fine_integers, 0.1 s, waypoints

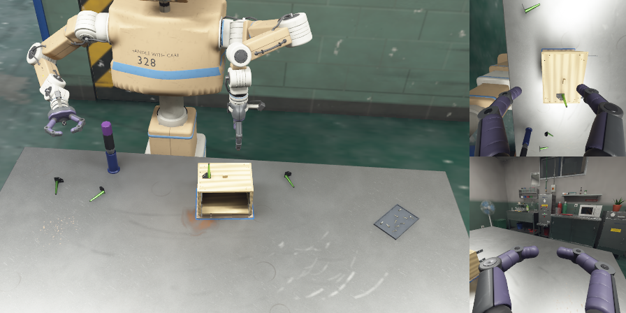R 418 -279 312, 90 43 0, 43 -90 -1, 26, tips 0 -21 130, 0 21 131. L 342 281 284, 0 0 -100, 99 13 0, 92, tips 0 57 146, 0 -52 147. Base. Camera 1726 316 1416, -75 -2 -66, -5 100 3
41817,-27857,31227,-19748,-4380,-19710,2589,0,-2139,12983,0,2110,13068,34155,28111,28392,20733,23584,34,9203,0,5658,14615,0,-5206,14670,0,0,0

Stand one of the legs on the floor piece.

41832,-27853,31164,-19695,-4490,-19671,2475,0,-2144,12984,0,2023,13052,34739,27473,28735,19507,24620,35,7416,0,4900,14612,0,-3995,14166,0,-73,1
